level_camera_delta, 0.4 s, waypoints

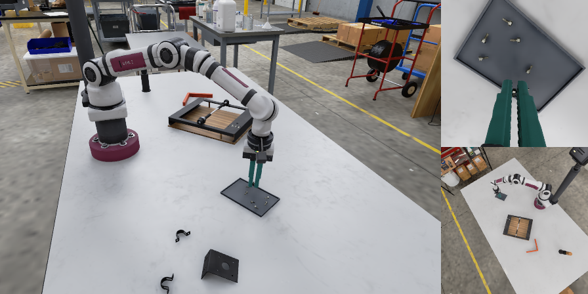R 105 542 692, -3 100 6, -99 -4 15, 6. Camera 575, 1 52 86, 100 -1 0

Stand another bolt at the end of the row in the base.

R490482557515547515497
